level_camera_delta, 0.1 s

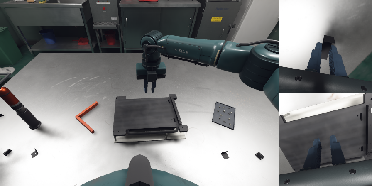R 43 393 431, 1 100 0, 100 -1 6, 19. L -671 516 219, 0 100 0, 28 0 -96, 16. Base. Head 0 44. Camera 1317, 0 69 72, 100 0 0

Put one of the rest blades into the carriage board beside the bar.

R500500500500500500500 L521465507504502495498 B500500500
